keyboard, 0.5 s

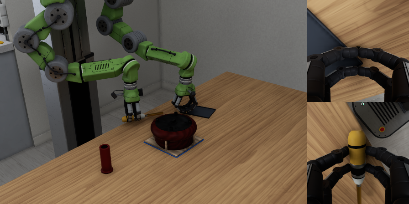R -131 852 1617, 0 100 -1, -27 1 96, 22, tips 19 -20 145, 18 19 144, -18 19 145, -18 -19 145. L 111 863 1684, -5 100 2, -94 -4 -35, 0, tips 18 6 130, 18 -6 130, -18 -6 130, -18 6 129. Base. Camera 883, -2 43 90, 100 4 0

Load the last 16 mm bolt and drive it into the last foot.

R> d58 r1 w14 x15 L> d38 w12 k2 e39 l1 thumb 0 -1 -1 index 0 1 -1 ring 0 -1 -1
